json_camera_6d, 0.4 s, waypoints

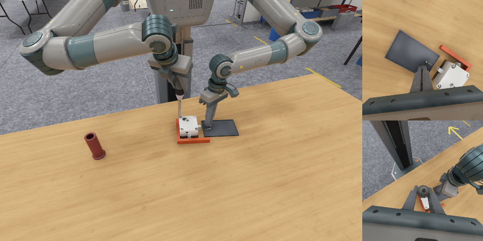R -2 -129 702, 22 32 92, 90 30 -32, 32. L 119 9 823, -9 78 62, -71 39 -58, 3. Base. Camera 589, 0 -73 -69
{"right": {"position": [-0.002, -0.129, 0.702], "rotation": [0.381, -0.897, 0.225, 0.899, 0.302, -0.319], "gripper": 0.032}, "left": {"position": [0.119, 0.009, 0.823], "rotation": [0.695, 0.497, -0.519, -0.713, 0.387, -0.584], "gripper": 0.003}, "base": [0.000, 0.000, 0.000]}

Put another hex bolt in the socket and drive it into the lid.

{"right": {"position": [-0.002, -0.130, 0.701], "rotation": [0.380, -0.897, 0.225, 0.899, 0.300, -0.320], "gripper": 0.023}, "left": {"position": [0.119, 0.004, 0.817], "rotation": [0.695, 0.496, -0.520, -0.713, 0.383, -0.587], "gripper": 0.000}, "base": [0.000, 0.000, 0.000]}
